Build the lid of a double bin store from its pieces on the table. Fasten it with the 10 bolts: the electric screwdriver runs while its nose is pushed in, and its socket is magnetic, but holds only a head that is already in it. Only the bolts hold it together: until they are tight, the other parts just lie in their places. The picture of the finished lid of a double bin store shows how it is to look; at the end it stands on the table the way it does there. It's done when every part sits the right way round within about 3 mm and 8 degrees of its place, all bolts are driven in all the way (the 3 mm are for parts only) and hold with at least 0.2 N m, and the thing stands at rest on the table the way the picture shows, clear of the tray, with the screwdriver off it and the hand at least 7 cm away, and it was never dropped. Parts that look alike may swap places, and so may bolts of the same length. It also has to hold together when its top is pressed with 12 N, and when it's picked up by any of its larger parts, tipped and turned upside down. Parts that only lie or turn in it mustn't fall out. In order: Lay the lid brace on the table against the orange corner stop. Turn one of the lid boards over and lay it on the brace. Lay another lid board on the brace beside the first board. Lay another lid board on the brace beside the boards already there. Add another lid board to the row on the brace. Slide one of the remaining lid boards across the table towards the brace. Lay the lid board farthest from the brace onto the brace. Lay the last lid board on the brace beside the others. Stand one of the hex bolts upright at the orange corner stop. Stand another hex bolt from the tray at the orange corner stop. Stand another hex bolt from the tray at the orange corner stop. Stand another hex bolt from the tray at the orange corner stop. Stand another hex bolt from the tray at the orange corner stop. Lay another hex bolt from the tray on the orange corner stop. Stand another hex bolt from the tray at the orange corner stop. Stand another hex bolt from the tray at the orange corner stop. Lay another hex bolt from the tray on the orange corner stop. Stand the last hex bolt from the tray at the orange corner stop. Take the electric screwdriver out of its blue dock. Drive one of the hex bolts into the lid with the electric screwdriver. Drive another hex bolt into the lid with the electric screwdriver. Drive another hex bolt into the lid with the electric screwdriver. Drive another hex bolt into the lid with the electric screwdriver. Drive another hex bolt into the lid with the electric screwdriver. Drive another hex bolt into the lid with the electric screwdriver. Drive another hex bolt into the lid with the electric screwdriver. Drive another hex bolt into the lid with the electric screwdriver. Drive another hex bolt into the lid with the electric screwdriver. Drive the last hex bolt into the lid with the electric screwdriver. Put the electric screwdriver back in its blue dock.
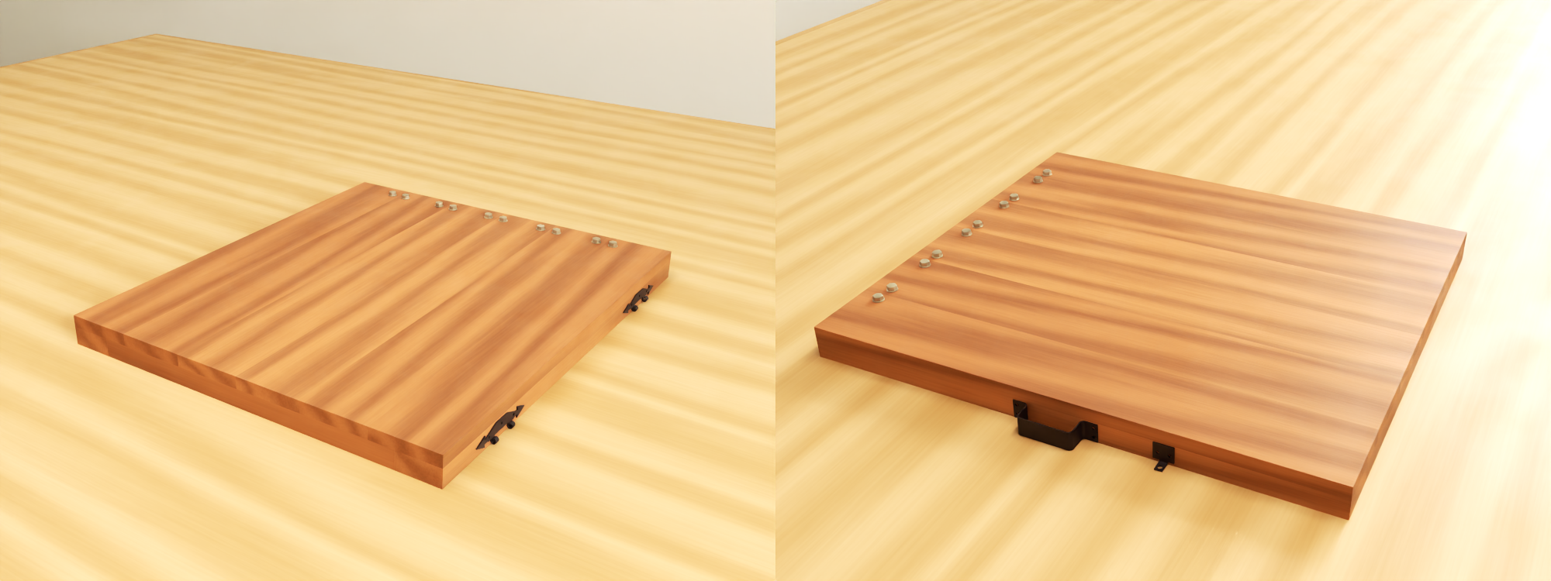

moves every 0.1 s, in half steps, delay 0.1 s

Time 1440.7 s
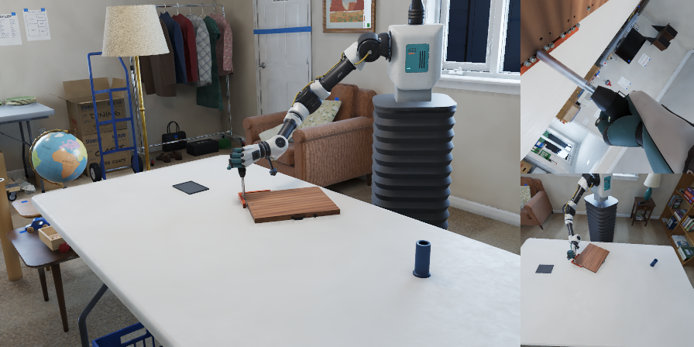C517 R459631728401508514487505401000t535564602i520538568m505537567r490534563l478534558e547586804

Rl499509493
hold
Rm501509490
Rr500508488
hold
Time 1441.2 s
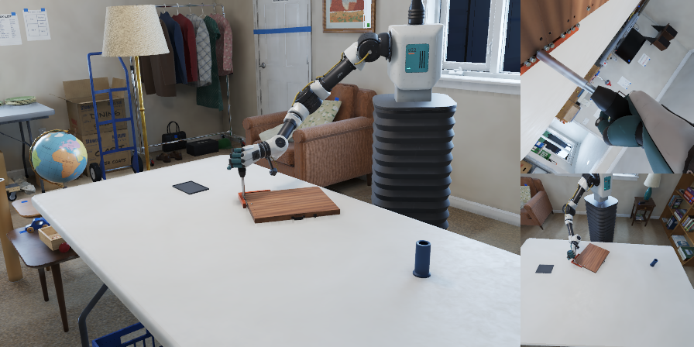C517 R459631728401508514487505401000t535564602i520538568m505537567r490534563l477534558e547586804

hold
R504494498
R504492498
R502490496l499509493
hold
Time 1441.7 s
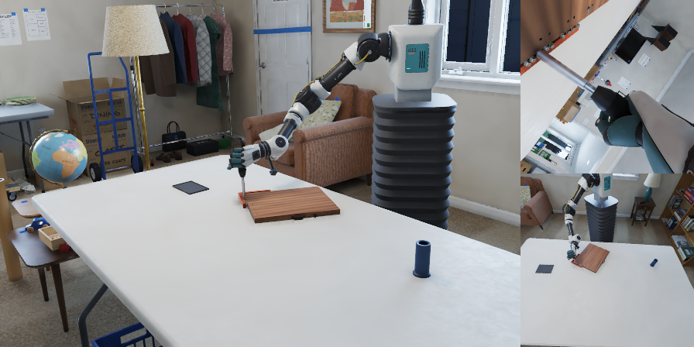C517 R459631728401508514487505401000t535564602i520538568m506537567r491534563l477534558e547586804

R502494498m500509490
R502500500
hold
R502498498l500509493
hold
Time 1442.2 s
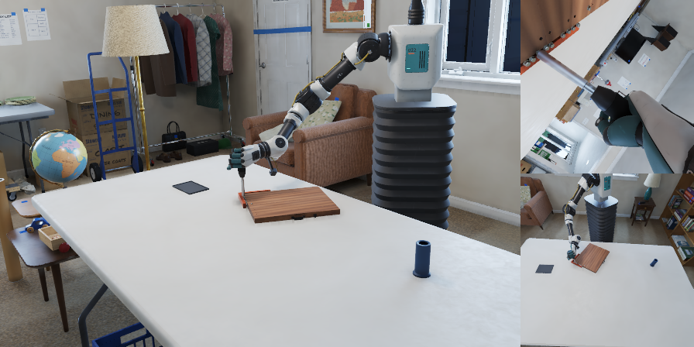C517 R458631728401508514487505401000t535564602i520538568m506537567r491534562l477533558e548587804

hold
R504496500m499509490
hold
hold
hold
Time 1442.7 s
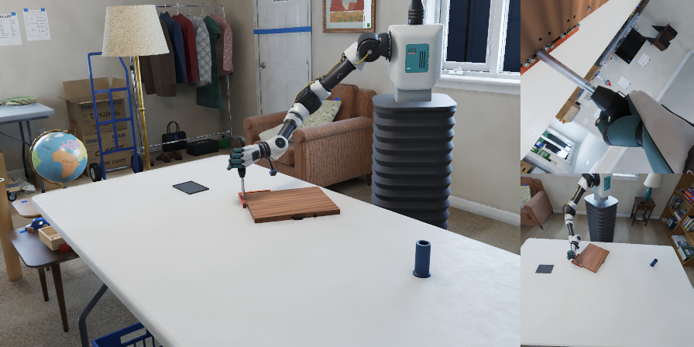C517 R459631728401508514487505401000t535564602i520538568m505537567r491534562l477533558e548587804

hold
hold
hold
Rm500509491r499508488
hold
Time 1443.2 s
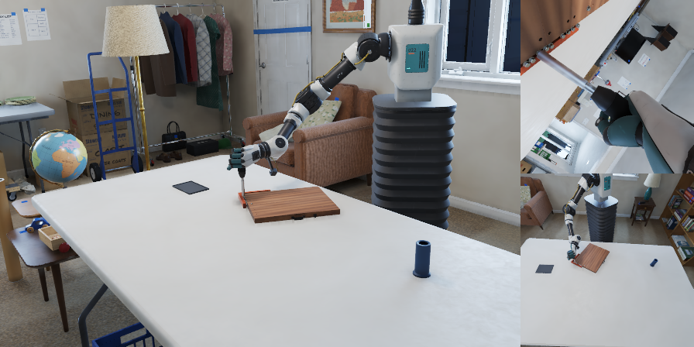C517 R459631728401508514487505401000t535564602i520538568m505537567r491534562l477533558e548587804

hold
Rm501509490l500509492
R502498500
R500500500
R498504500
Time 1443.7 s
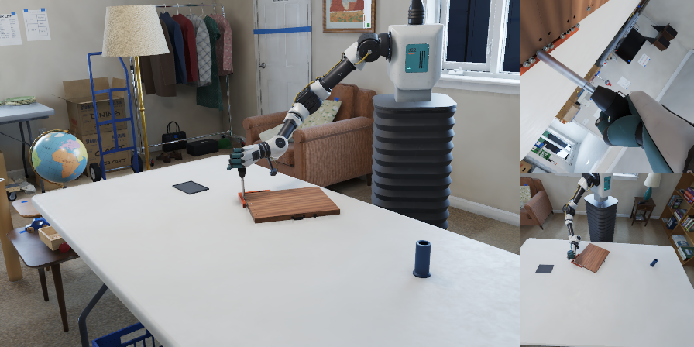C517 R458631728401508514487505401000t535564602i520538568m506537567r490534562l478533557e547587803

R500506500l499509493
R500508500i501510491
hold
hold
Rm500509490
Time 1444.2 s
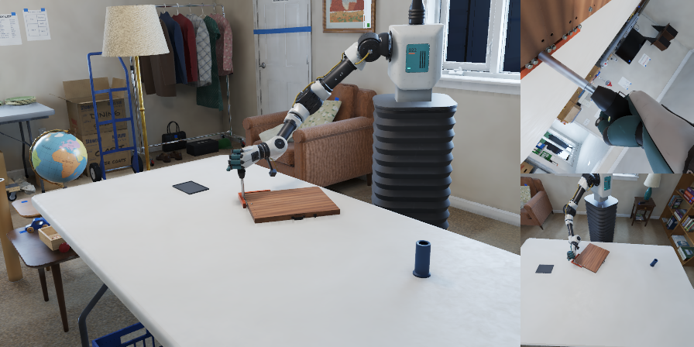C517 R458632728401510513487505401000t535564602i520538568m506537567r490534562l477533557e548587803

R504498500
R506494500
R506494502
Rl500509493
R504496500
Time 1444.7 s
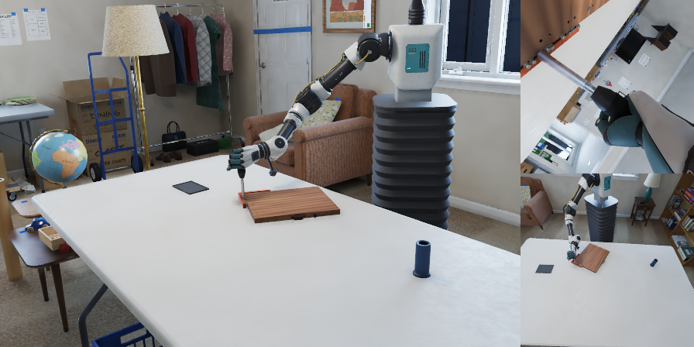C517 R458632728401509513487505401000t535564602i520538568m506537567r490534562l477533557e548587803

R504496500
Ri501509490m499509490
Rr500509489
hold
hold
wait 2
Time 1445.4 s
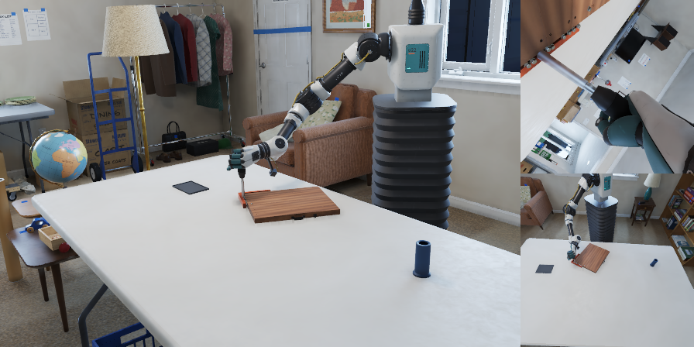C517 R458632728401509514487505401000t535564602i520538568m505537567r491534562l478533557e548587803

Rm500509490
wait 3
Ri502509490
Rm501509490
hold
Rl500509494
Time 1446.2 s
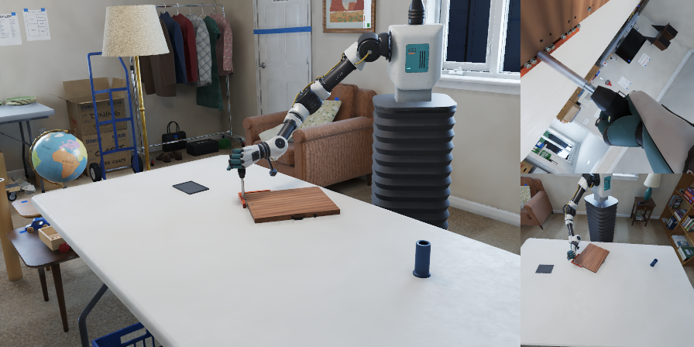C517 R458632728401509514487505401000t535564602i520538568m506537567r491534562l478533557e548587803

hold
hold
R504494500i501509490r499508488
R504488498l499509493
R502482498
